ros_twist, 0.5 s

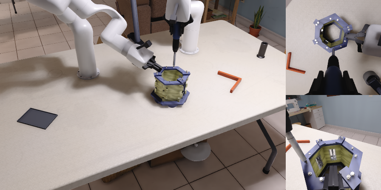R 378 -68 916, 73 58 -35, 58 -80 -11, 0. L 385 19 1092, 0 1 -100, -68 -73 0, 34. Camera 1307 -566 1572, -72 33 -62, 42 91 0

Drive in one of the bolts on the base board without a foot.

right_twist: {linear: {x: 0.000, y: 0.000, z: 0.000}, angular: {x: 0.00, y: 0.00, z: 0.00}}
right_gripper: {position: 0.000}
left_twist: {linear: {x: 0.000, y: 0.000, z: 0.000}, angular: {x: 0.00, y: 0.00, z: 0.00}}
left_gripper: {position: 0.000}
